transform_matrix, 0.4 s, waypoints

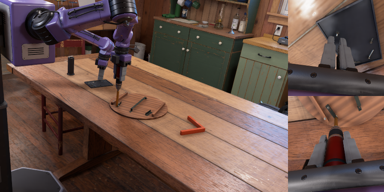R 430 -220 169, 0 0 -100, 15 -99 0, 31. L 552 132 29, -8 7 -99, -67 -75 0, 10. Base. Camera -372 -1288 639, 62 68 -38, 76 -63 12
right matrix: 0.989 0.150 0.004 0.430 0.150 -0.989 -0.003 -0.220 0.004 0.003 -1.000 0.169; gripper: 0.031
left matrix: 0.742 -0.666 -0.079 0.552 -0.662 -0.746 0.067 0.132 -0.103 0.002 -0.995 0.029; gripper: 0.010
base: 0.000 0.000 0.000

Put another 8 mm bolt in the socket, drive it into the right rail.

right matrix: 0.989 0.151 0.002 0.429 0.151 -0.989 0.003 -0.220 0.002 -0.003 -1.000 0.165; gripper: 0.000
left matrix: 0.744 -0.664 -0.076 0.552 -0.661 -0.748 0.066 0.132 -0.101 0.001 -0.995 0.029
